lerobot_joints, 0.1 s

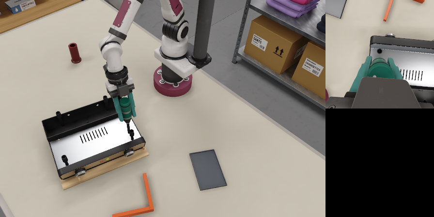R joints -11 15 119 12 49 -95, 339 132 167, 6 29 -95, 97 -26 -1, 34. Camera 692 695 970, -44 -48 -76, -75 66 1
{"j1.pos": -10.7, "j2.pos": 15.1, "j3.pos": 118.8, "j4.pos": 11.7, "j5.pos": 48.6, "j6.pos": -94.7, "grip.pos": 43}

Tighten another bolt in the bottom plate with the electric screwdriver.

{"j1.pos": -11.0, "j2.pos": 15.3, "j3.pos": 119.9, "j4.pos": 13.1, "j5.pos": 46.2, "j6.pos": -95.1, "grip.pos": 0}
